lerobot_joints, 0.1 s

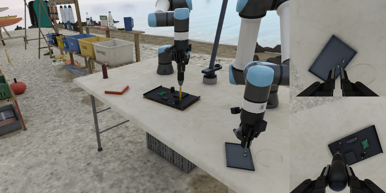R joints 43 20 82 101 90 58, 425 109 241, 0 0 -100, -26 -97 0, 36. L joints -33 17 114 130 89 38, 567 588 68, -1 -3 -100, -95 31 0, 11. Camera 1263 898 590, -54 -73 -41, -79 61 -6
{"right_j1.pos": 43.4, "right_j2.pos": 20.1, "right_j3.pos": 81.7, "right_j4.pos": 101.5, "right_j5.pos": 90.1, "right_j6.pos": 58.4, "right_grip.pos": 42, "left_j1.pos": -33.4, "left_j2.pos": 17.3, "left_j3.pos": 113.9, "left_j4.pos": 129.7, "left_j5.pos": 88.7, "left_j6.pos": 38.4, "left_grip.pos": 13}

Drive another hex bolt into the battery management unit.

{"right_j1.pos": 43.4, "right_j2.pos": 20.1, "right_j3.pos": 81.5, "right_j4.pos": 101.3, "right_j5.pos": 90.1, "right_j6.pos": 58.4, "right_grip.pos": 24, "left_j1.pos": -33.0, "left_j2.pos": 17.7, "left_j3.pos": 114.9, "left_j4.pos": 132.6, "left_j5.pos": 89.7, "left_j6.pos": 38.9, "left_grip.pos": 13}
